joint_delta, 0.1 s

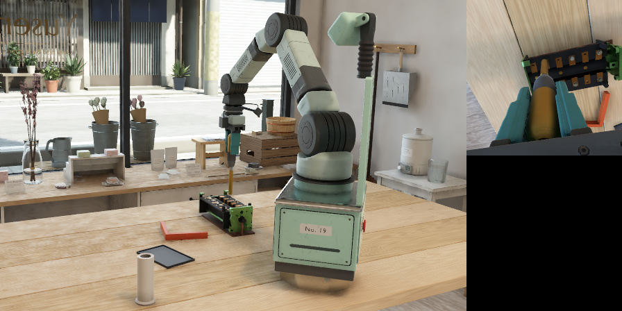R joints 55 40 9 90 -8 51 -82, 354 -430 241, 0 0 -100, -64 77 0, 30. Camera -153 1513 623, 25 -95 -20, -97 -26 3

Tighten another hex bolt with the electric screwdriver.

R500501500501499497500490
